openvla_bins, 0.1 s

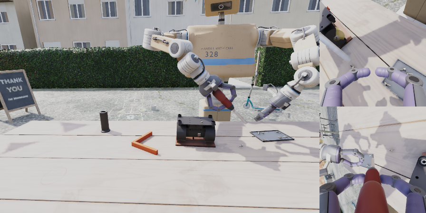R 281 -6 689, 72 67 18, -69 69 22, 23, tips 0 -21 130, 0 19 130. L 416 60 727, -49 70 52, 70 -4 71, 8, tips 0 13 130, 0 -12 131. Base. Camera 366, -2 -96 -28

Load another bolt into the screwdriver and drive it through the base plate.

128 128 128 128 128 128 17 128 128 128 128 128 128 132 125 133 117 150 131 17 128 128 128 128 128 128 128 128 128
